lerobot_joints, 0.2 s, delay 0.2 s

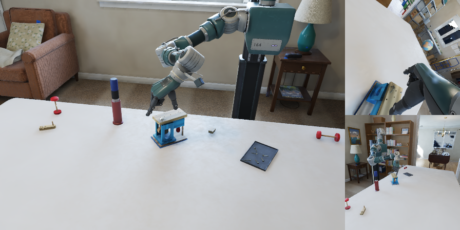R joints 51 53 -41 94 27 -108 68, 560 -404 148, -17 -11 -98, 56 -83 0, 70, tips 15 -12 123, 15 102 125, 6 44 74, -10 40 66, -21 39 59. Torso joints 649. Base. Camera 1442 -235 662, -85 -12 -51, -15 99 1
{"j1.pos": 50.6, "j2.pos": 52.6, "j3.pos": -41.0, "j4.pos": 93.6, "j5.pos": 26.9, "j6.pos": -107.9, "j7.pos": 67.6, "grip.pos": 73, "thumb_x.pos": 14.9, "thumb_y.pos": -12.3, "thumb_z.pos": 122.9, "index_x.pos": 15.5, "index_y.pos": 101.7, "index_z.pos": 125.0, "middle_x.pos": 6.4, "middle_y.pos": 43.7, "middle_z.pos": 74.5, "ring_x.pos": -10.1, "ring_y.pos": 40.0, "ring_z.pos": 66.2, "little_x.pos": -20.8, "little_y.pos": 38.9, "little_z.pos": 59.3, "t1.pos": 648.7, "forward.pos": 0.0, "left.pos": 0.0, "turn_left.pos": 0.0}

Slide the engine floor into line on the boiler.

{"j1.pos": 48.8, "j2.pos": 55.4, "j3.pos": -40.7, "j4.pos": 97.4, "j5.pos": 28.8, "j6.pos": -103.9, "j7.pos": 63.0, "grip.pos": 57, "thumb_x.pos": 15.1, "thumb_y.pos": -0.3, "thumb_z.pos": 124.4, "index_x.pos": 15.4, "index_y.pos": 97.7, "index_z.pos": 125.0, "middle_x.pos": 6.4, "middle_y.pos": 43.7, "middle_z.pos": 74.6, "ring_x.pos": -10.1, "ring_y.pos": 40.0, "ring_z.pos": 66.3, "little_x.pos": -20.8, "little_y.pos": 38.9, "little_z.pos": 59.4, "t1.pos": 648.7, "forward.pos": 0.0, "left.pos": 0.1, "turn_left.pos": 0.0}
